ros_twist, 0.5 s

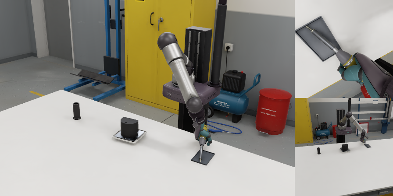R 337 350 31, -49 67 -56, 9 -60 -80, 0, tips 35 62 104, 20 35 73, 6 36 75, -9 28 70, -20 28 69. Base. Camera 1727 956 880, -74 -55 -38, -60 80 1

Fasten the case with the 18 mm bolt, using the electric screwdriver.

twist: {linear: {x: 0.007, y: 0.003, z: 0.000}, angular: {x: 0.00, y: -0.01, z: 0.00}}
gripper: {position: 0.000}
thumb: {thumb_x: 0.000, thumb_y: 0.000, thumb_z: 0.000}
index: {index_x: 0.000, index_y: 0.000, index_z: 0.000}
middle: {middle_x: -0.003, middle_y: 0.000, middle_z: 0.000}
ring: {ring_x: 0.000, ring_y: 0.000, ring_z: 0.000}
little: {little_x: 0.000, little_y: 0.000, little_z: 0.000}
cmd_vel: {linear: {x: 0.000, y: 0.000}, angular: {z: 0.000}}
